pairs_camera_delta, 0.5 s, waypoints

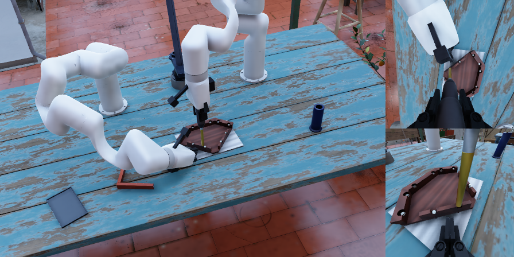R -2 90 1524, 59 -8 80, 76 39 -52, 0. L 26 -58 1423, 9 74 66, -42 -58 70, 33. Camera 1113, -7 -74 -67

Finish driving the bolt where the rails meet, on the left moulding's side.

R: position x=-1 y=+7 z=+7 rotation rx=-0.3 ry=-0.2 rz=+0.7 | L: position x=+6 y=+2 z=+6 grip=-33
